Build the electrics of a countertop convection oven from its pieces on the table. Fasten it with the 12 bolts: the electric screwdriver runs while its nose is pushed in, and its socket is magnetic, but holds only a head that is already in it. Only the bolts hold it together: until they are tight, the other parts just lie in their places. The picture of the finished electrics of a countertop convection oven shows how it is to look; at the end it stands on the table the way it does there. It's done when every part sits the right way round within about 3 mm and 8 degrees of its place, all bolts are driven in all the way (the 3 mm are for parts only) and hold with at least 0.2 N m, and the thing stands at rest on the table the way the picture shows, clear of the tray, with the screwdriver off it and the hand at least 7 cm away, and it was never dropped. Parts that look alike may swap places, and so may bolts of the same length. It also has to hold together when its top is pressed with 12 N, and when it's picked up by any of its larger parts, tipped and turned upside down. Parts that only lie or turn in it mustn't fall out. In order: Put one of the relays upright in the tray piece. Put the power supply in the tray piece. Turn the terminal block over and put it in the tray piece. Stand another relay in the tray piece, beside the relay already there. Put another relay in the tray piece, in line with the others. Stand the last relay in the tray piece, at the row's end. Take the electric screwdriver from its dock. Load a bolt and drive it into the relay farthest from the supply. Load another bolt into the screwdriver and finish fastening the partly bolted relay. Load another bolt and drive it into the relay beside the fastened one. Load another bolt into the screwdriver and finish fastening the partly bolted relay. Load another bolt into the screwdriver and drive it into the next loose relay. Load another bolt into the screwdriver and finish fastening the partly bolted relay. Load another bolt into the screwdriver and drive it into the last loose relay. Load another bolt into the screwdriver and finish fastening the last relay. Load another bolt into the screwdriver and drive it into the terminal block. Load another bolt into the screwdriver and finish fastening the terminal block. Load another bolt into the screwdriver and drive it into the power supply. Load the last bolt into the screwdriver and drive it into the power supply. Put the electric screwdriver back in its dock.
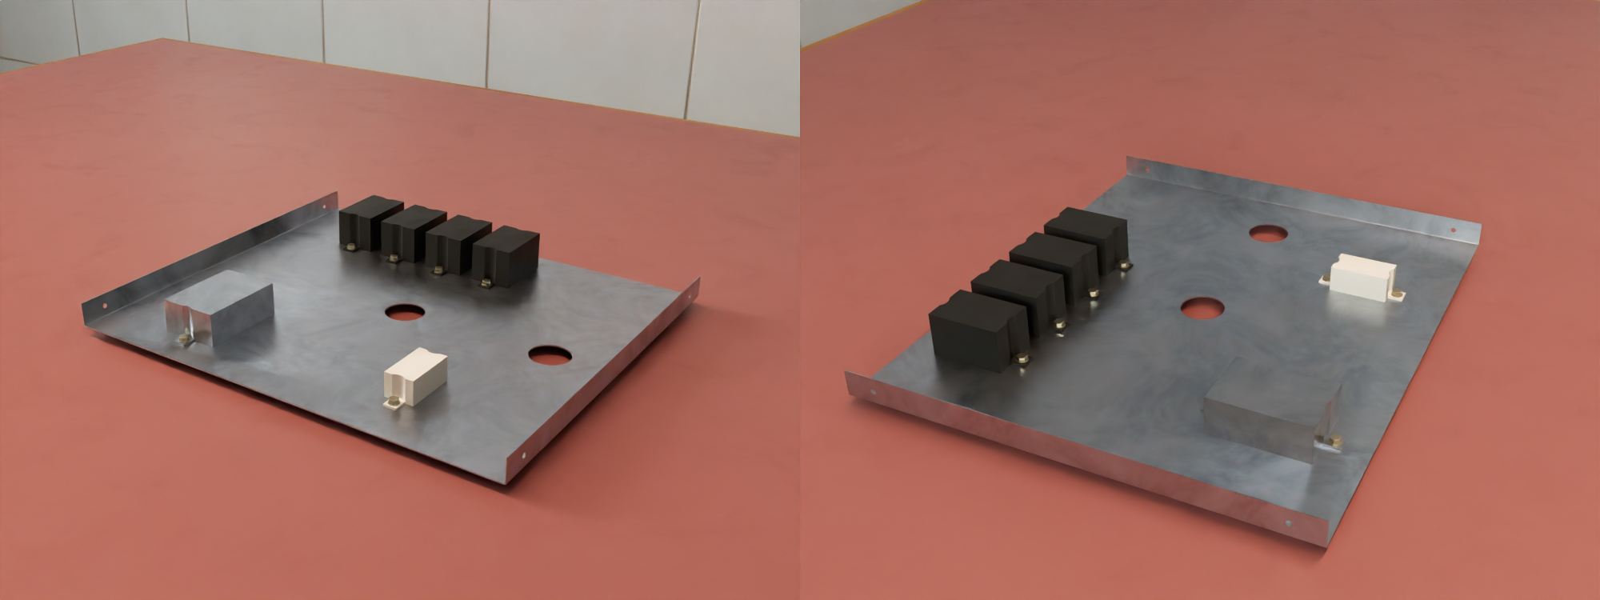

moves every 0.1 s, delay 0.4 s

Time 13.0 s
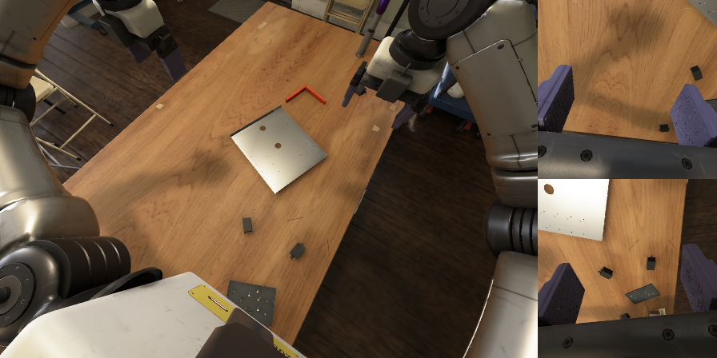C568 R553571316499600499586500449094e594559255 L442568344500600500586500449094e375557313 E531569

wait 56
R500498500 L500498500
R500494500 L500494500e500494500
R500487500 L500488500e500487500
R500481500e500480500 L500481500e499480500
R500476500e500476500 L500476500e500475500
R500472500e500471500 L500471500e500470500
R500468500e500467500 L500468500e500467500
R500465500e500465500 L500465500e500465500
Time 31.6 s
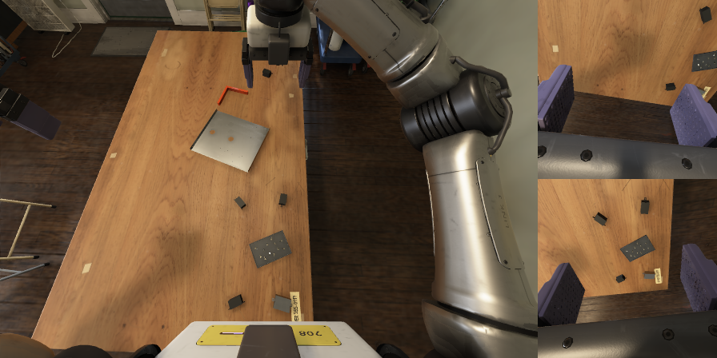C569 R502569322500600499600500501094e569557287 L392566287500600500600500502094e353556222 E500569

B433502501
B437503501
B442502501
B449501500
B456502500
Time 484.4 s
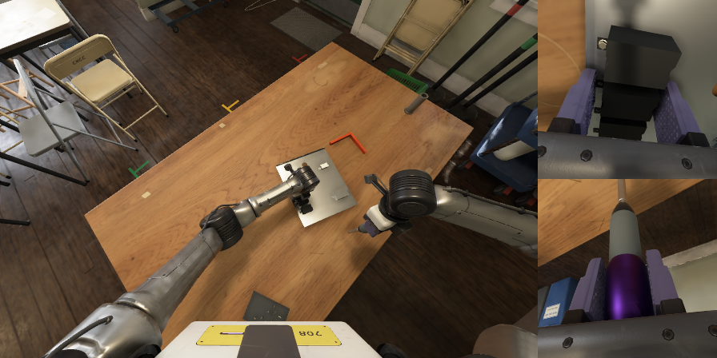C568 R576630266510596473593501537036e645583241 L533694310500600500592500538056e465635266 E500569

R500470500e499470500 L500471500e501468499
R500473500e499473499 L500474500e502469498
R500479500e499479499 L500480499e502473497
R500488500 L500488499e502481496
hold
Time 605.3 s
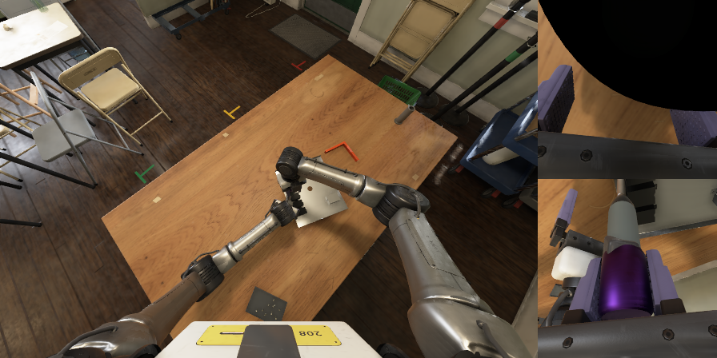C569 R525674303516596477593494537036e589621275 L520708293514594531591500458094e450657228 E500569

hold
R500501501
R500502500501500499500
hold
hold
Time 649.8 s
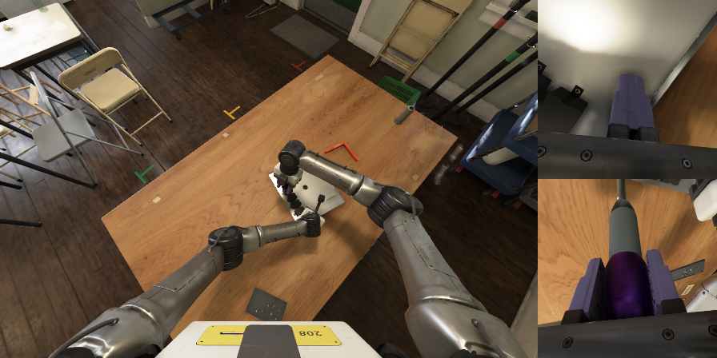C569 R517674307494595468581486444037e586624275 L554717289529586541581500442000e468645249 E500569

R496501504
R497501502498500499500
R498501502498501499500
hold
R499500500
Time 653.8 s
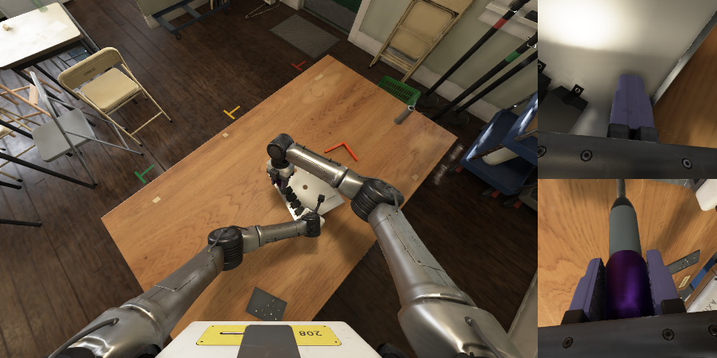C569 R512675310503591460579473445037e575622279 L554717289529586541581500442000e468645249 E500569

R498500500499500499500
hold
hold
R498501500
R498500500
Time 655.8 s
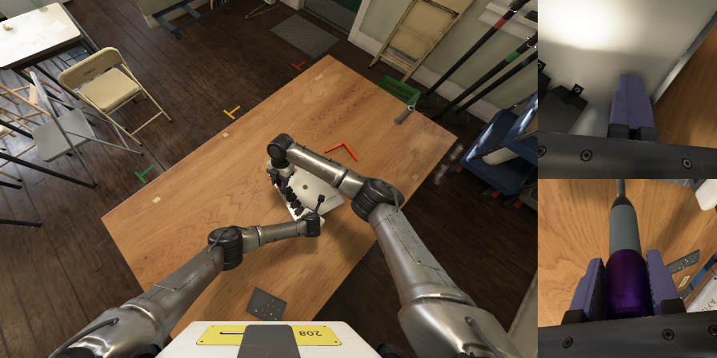C569 R512675310503591459579473445037e574622279 L554717289529587541581500442000e468645249 E500569

R500499500500500500500 L500500500500500500514
R502499499 L500500500500500500505
hold
hold
hold
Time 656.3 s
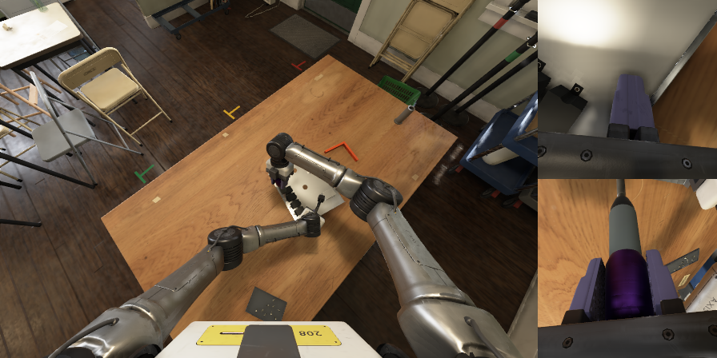C569 R511675311504591458579471446036e573622280 L554717289529587541581500442000e468645249 E500569

hold
R499501499
hold
R500500500
hold
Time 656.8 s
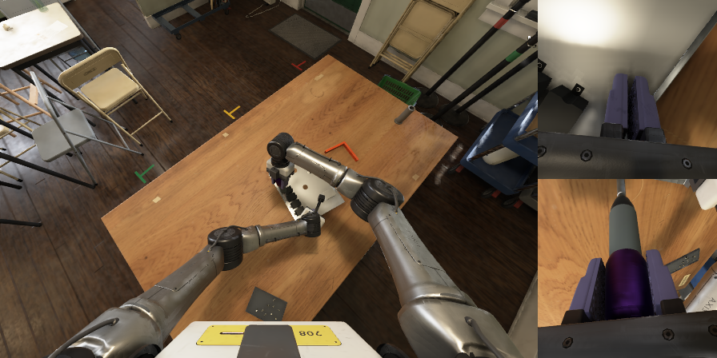C569 R512674311502591459579473445036e574622279 L554717289529587541581500442000e468645249 E500569

hold
hold
hold
hold
hold
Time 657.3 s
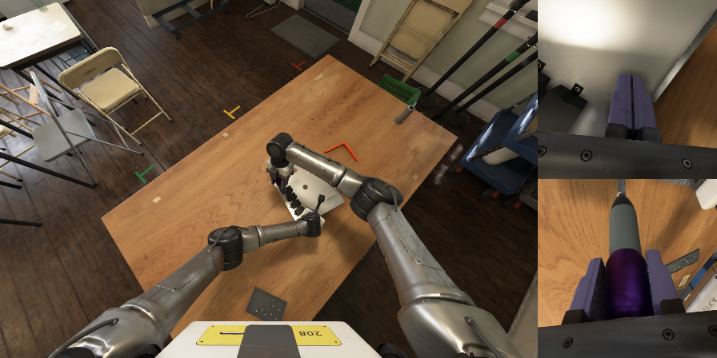C569 R512674311503591459579473445036e574622279 L554717289529587541581500442000e468645250 E500569

hold
hold
R500501499
hold
hold
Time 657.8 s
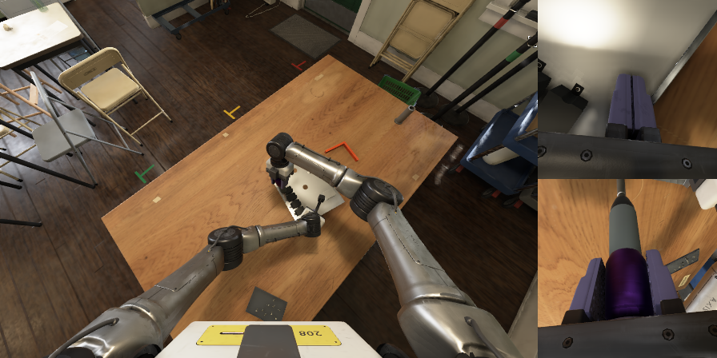C569 R512674311503591459579473445035e574622280 L554717289529587541581500442000e468645249 E500569

hold
hold
hold
hold
hold
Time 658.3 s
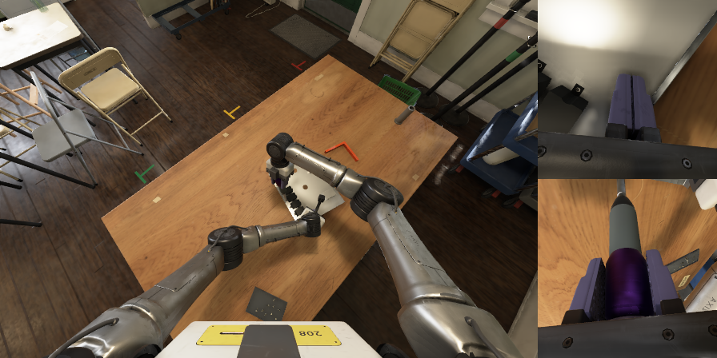C569 R512674311503591459579473445036e574622280 L554717289529587541581500442000e468645249 E500569

hold
hold
hold
hold
hold
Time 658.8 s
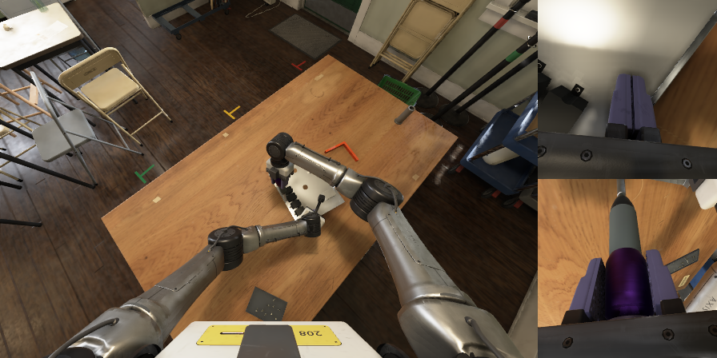C569 R512674311503591459579472445036e574622280 L554717289529587541581500442000e468645249 E500569

hold
hold
hold
hold
hold
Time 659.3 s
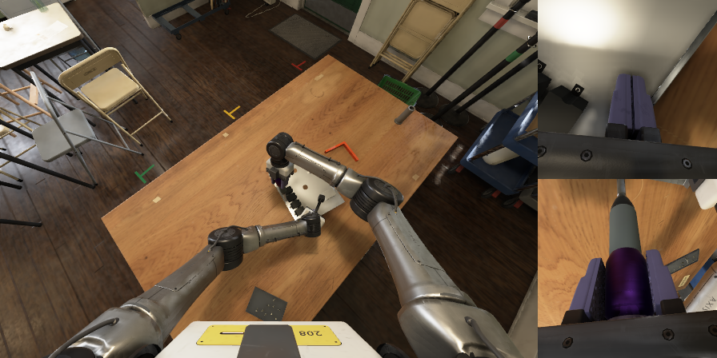C569 R512674311504591459579472445036e574622280 L554717289529587541581500442000e468645249 E500569

hold
hold
hold
hold
hold
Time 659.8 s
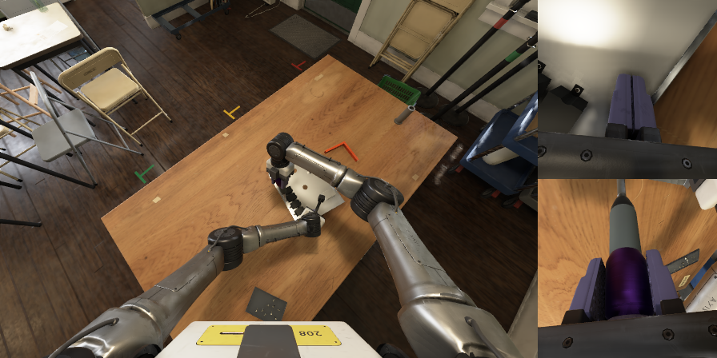C569 R512674311503591459579473445036e574622280 L554717289529587541581500442000e468645249 E500569

hold
hold
hold
R500501499
hold
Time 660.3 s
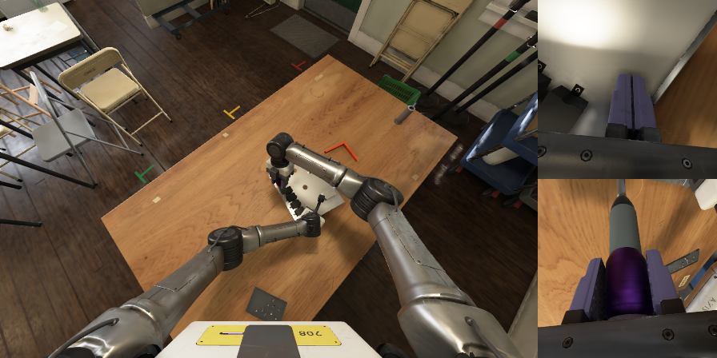C569 R512674311504591459579472445036e574622280 L554717289529587541581500442000e468645249 E500569

R500500498
R500501498
R500500499
hold
R499500499
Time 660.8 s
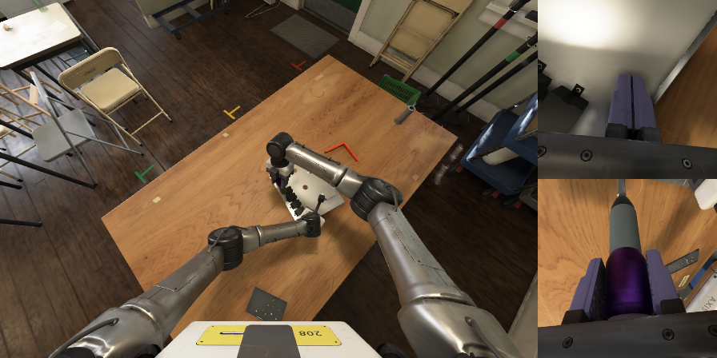C569 R512674311504591459579472445036e574621280 L554717289529587541581500442000e468645249 E500569

R499499499
R499499500
hold
hold
hold
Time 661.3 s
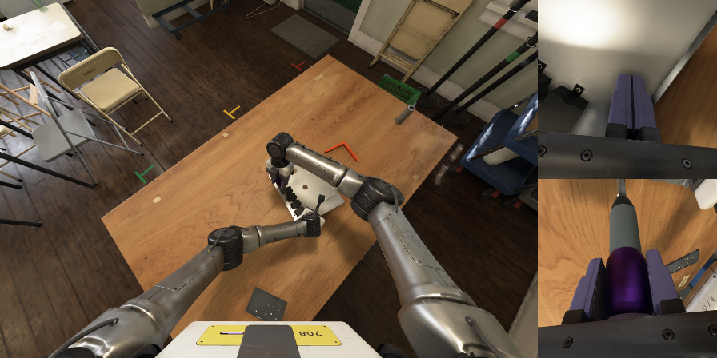C569 R512674311503591459579473445036e574622280 L554717289529587541581500442000e468645249 E500569

hold
hold
hold
hold
hold
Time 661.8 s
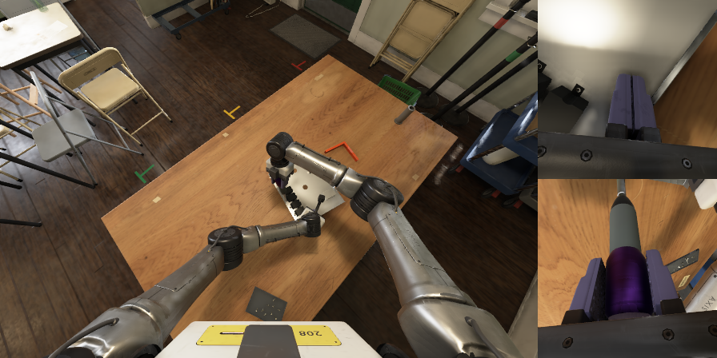C569 R512674311503591459579473445036e574621280 L554717289529587541581500442000e468645249 E500569

hold
hold
hold
R499501499
R499500499
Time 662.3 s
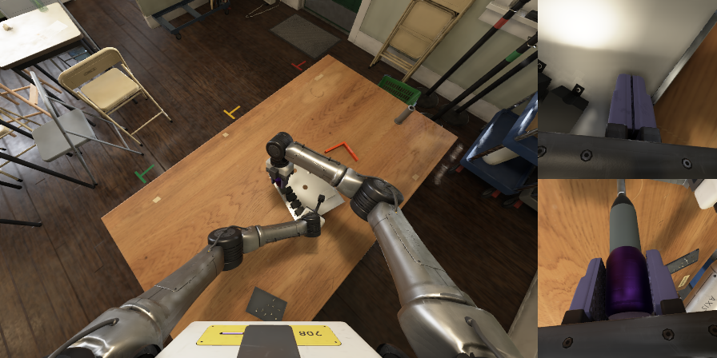C569 R512674311504591459579472445036e574621280 L554717289529587541581500442000e468645249 E500569

hold
hold
hold
hold
hold
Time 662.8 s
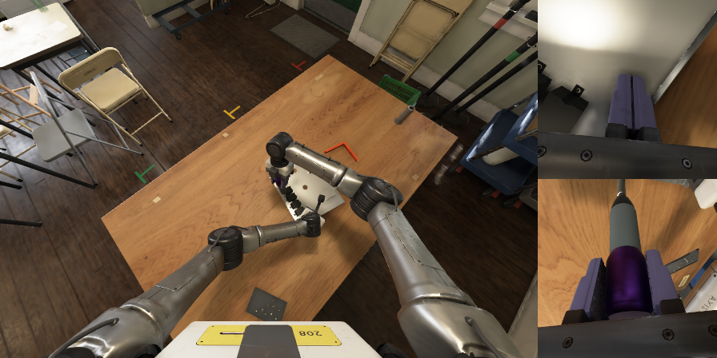C569 R512674311504591459579473445036e574621280 L554717289529587541581500442000e468645249 E500569

hold
hold
hold
hold
hold
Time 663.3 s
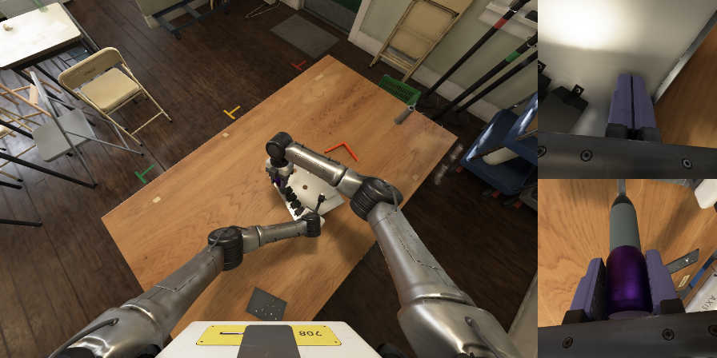C569 R512673311504591459579472445036e574621280 L554717289529587541581500442000e468645249 E500569

hold
hold
hold
hold
R500501499
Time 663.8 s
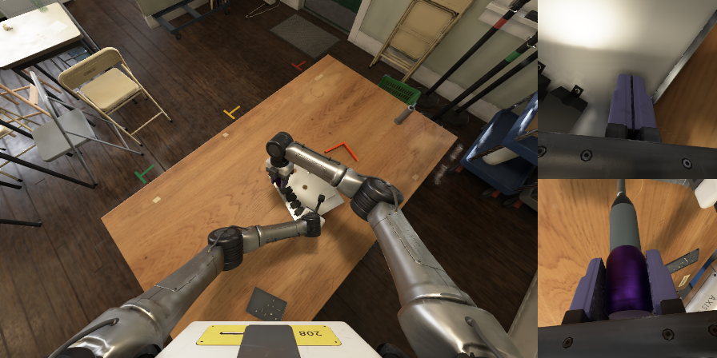C569 R512673311503591459579473445036e574621280 L554717289529587541581500442000e468645249 E500569

hold
hold
hold
R500502499
R500501499
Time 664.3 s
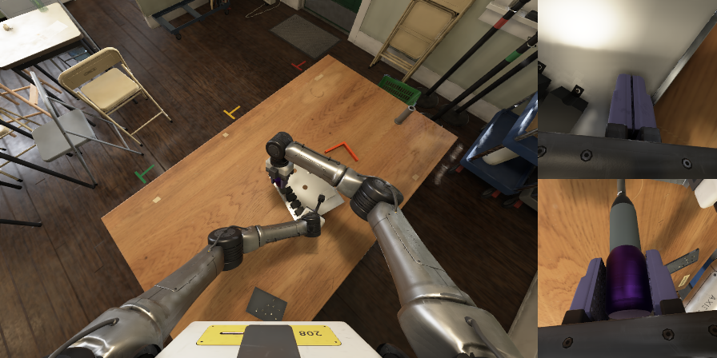C569 R512673311504591459579472445036e574621280 L554717289529587541581500442000e468645249 E500569

hold
hold
hold
hold
hold
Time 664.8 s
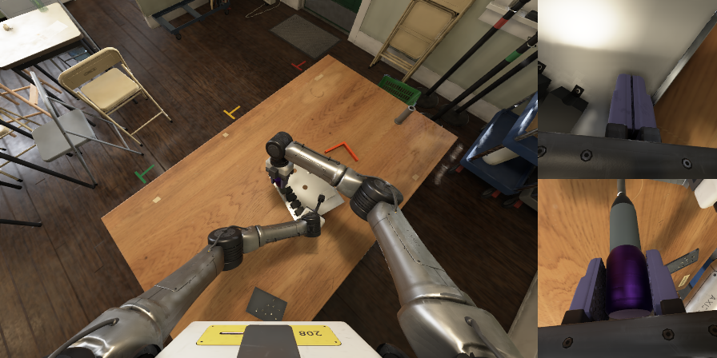C569 R512673311503591459579473445036e574621280 L554717289529587541581500442000e468645249 E500569

hold
hold
hold
hold
hold
